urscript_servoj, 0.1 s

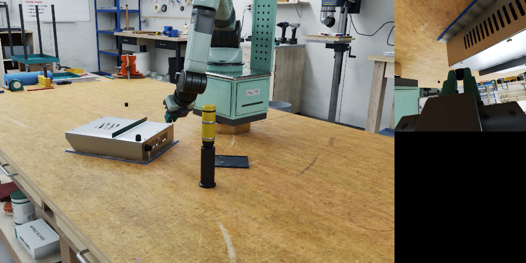R joints -40 54 -8 117 -35 49 -15, 311 29 861, -13 -71 -69, 99 -17 0, 15. Camera 1094 1133 1217, -61 -74 -29, -78 63 1
servoj([-0.6906, 0.9375, -0.1400, 2.0504, -0.6083, 0.8602, -0.2579])
rq_move(213)

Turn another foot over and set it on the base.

servoj([-0.6842, 0.9449, -0.1520, 2.0694, -0.6242, 0.8314, -0.2500])
rq_move(254)
